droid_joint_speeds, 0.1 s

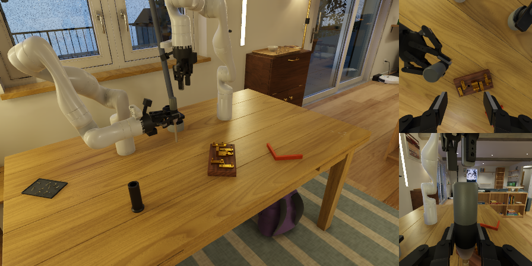R joints -53 52 -31 128 -54 73 163, 346 -191 267, 0 100 1, 100 0 1, 31. L joints 58 30 0 51 0 98 88, 333 -116 386, 0 0 -100, -54 84 0, 56. Camera 1186 -616 687, -73 49 -48, 57 82 -3

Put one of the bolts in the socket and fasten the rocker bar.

[0.06, -0.01, -0.02, 0.13, -0.08, -0.13, 0.08, 0.76, 0.09, 0.27, -0.01, -0.44, 0.01, 0.17, -0.10, 0.33]
